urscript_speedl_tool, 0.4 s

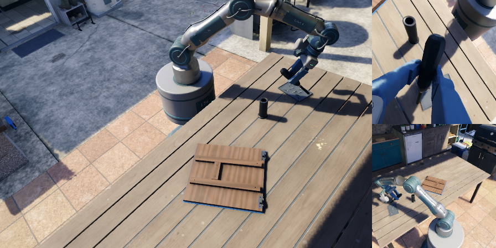R 370 869 1065, -53 85 4, 4 -2 100, 29. Base. Camera 1770, -11 72 69, 99 15 0

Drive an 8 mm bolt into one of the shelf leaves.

speedl(in_tool([-0.001, -0.009, -0.006, 0.07, 0.04, -0.05]), a=5)
rq_move(255)
set_base([0.000, 0.000, 0.000])
